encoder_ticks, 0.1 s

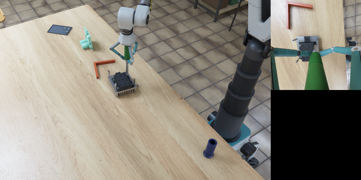R joints 69 67 -91 108 75 -75 -95, 494 -401 147, -3 -2 -100, -74 67 1, 21, tips 0 -18 165, 14 8 165, -14 8 165. Torso joints 488. Base. Camera 1101 589 1141, -39 -58 -72, -84 54 1
2833,2815,1010,3274,2906,1194,967,21,0,-18,165,14,8,165,-14,8,165,488,0,0,2048

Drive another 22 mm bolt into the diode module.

2832,2815,1010,3271,2905,1196,966,6,0,-1,155,-6,-4,149,5,-5,154,488,0,0,2048
